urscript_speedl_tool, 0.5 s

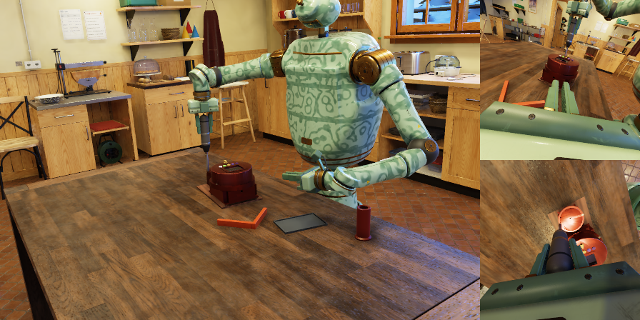R -159 370 1663, -1 100 0, 97 1 24, 36. L 130 472 1359, -74 10 66, 66 -1 75, 8. Base. Camera 615, -2 29 96, 100 6 0

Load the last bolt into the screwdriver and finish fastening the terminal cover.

speedl(in_tool([-0.002, 0.001, 0.000, 0.00, 0.00, 0.00]), a=5) # right
rq_move(196) # right
speedl(in_tool([0.000, 0.000, 0.000, 0.00, 0.00, 0.00]), a=5) # left
rq_move(234) # left
set_base([0.000, 0.000, 0.000])
